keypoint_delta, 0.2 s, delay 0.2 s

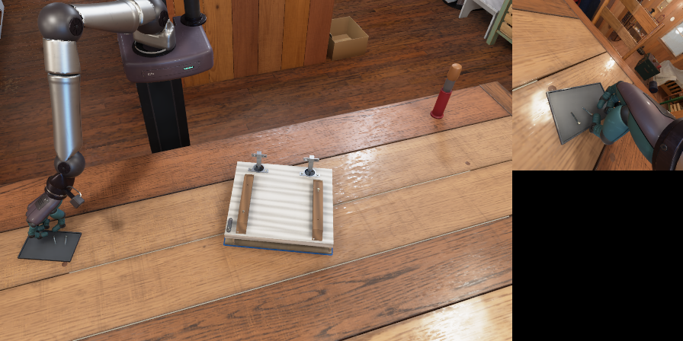R -571 1066 728, -3 100 -3, -81 -4 -59, 3, tips 18 34 106, 18 61 108, 6 43 74, -10 40 66, -21 39 59. Base. Camera 1087, 1 74 68, 100 -1 0

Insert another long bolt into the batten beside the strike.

R500508500503501503495501498t500500500i500500500m500500500r500500500l500500499
